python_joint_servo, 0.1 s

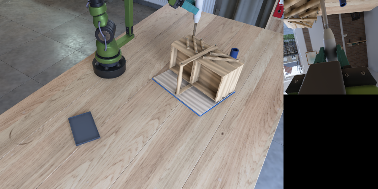R joints -32 -14 25 132 -96 41 -82, 315 261 1070, 89 22 -39, -25 97 -1, 33. Camera 708 -728 1533, -41 59 -69, 82 57 1
arm.servo_j([-0.567, -0.239, 0.429, 2.307, -1.669, 0.720, -1.427])
arm.gripper.move(0.033)

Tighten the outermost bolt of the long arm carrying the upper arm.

arm.servo_j([-0.565, -0.230, 0.430, 2.310, -1.680, 0.717, -1.407])
arm.gripper.move(0.000)
